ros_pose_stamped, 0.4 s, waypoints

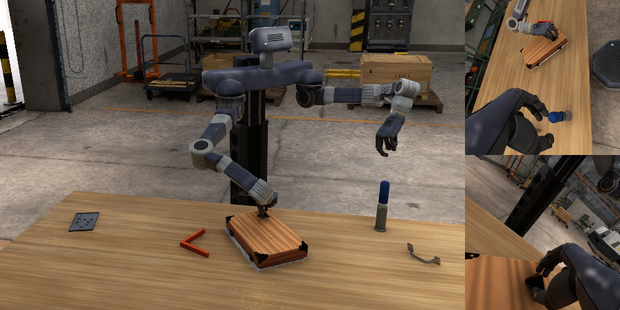R 403 -244 77, -21 19 -96, -73 62 28, 25, tips 15 26 125, 23 67 125, 6 66 125, -10 40 66, -21 39 59. L 613 179 320, 5 30 -95, 4 95 30, 29, tips 15 -25 124, 24 -68 126, 7 -69 125, -10 -40 66, -21 -39 60. Base. Camera 1801 -1148 946, -82 45 -35, 49 87 -1
right_pose: {position: {x: 0.4026, y: -0.2444, z: 0.0767}, orientation: {x: 0.415, y: -0.898, z: -0.131, w: 0.056}}
right_gripper: {position: 0.0250}
right_thumb: {thumb_x: 0.0150, thumb_y: 0.0265, thumb_z: 0.1247}
right_index: {index_x: 0.0233, index_y: 0.0665, index_z: 0.1254}
right_middle: {middle_x: 0.0060, middle_y: 0.0664, middle_z: 0.1251}
right_ring: {ring_x: -0.0095, ring_y: 0.0402, ring_z: 0.0657}
right_little: {little_x: -0.0213, little_y: 0.0389, little_z: 0.0594}
left_pose: {position: {x: 0.6132, y: 0.1787, z: 0.3200}, orientation: {x: 0.022, y: 0.988, z: 0.151, w: 0.019}}
left_gripper: {position: 0.0286}
left_thumb: {thumb_x: 0.0149, thumb_y: -0.0250, thumb_z: 0.1245}
left_index: {index_x: 0.0238, index_y: -0.0685, index_z: 0.1256}
left_middle: {middle_x: 0.0066, middle_y: -0.0686, middle_z: 0.1252}
left_ring: {ring_x: -0.0099, ring_y: -0.0403, ring_z: 0.0662}
left_little: {little_x: -0.0208, little_y: -0.0390, little_z: 0.0597}
base: {forward: 0.0000, left: 0.0000, turn_left: 0.000}

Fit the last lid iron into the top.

right_pose: {position: {x: 0.4026, y: -0.2444, z: 0.0727}, orientation: {x: 0.411, y: -0.901, z: -0.130, w: 0.055}}
right_gripper: {position: 0.0190}
right_thumb: {thumb_x: 0.0152, thumb_y: 0.0321, thumb_z: 0.1243}
right_index: {index_x: 0.0233, index_y: 0.0615, index_z: 0.1254}
right_middle: {middle_x: 0.0060, middle_y: 0.0615, middle_z: 0.1251}
right_ring: {ring_x: -0.0096, ring_y: 0.0403, ring_z: 0.0653}
right_little: {little_x: -0.0209, little_y: 0.0388, little_z: 0.0586}
left_pose: {position: {x: 0.6131, y: 0.1790, z: 0.3197}, orientation: {x: 0.022, y: 0.988, z: 0.150, w: 0.019}}
left_gripper: {position: 0.0293}
left_thumb: {thumb_x: 0.0148, thumb_y: -0.0251, thumb_z: 0.1244}
left_little: {little_x: -0.0206, little_y: -0.0390, little_z: 0.0598}
base: {forward: 0.0002, left: 0.0002, turn_left: 0.000}
